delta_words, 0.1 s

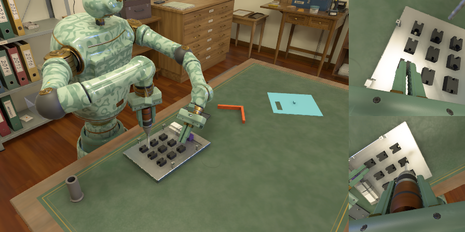R -105 572 799, 1 100 0, -88 0 -47, 38. L 28 712 858, -41 73 -54, -80 0 59, 5. Base. Camera 775, 0 57 82, 100 1 0

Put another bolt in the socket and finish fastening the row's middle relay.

R right 0 close 10 L right 10 up 19 away 26 tipaway 5 ccw 4 open 4 B500500500
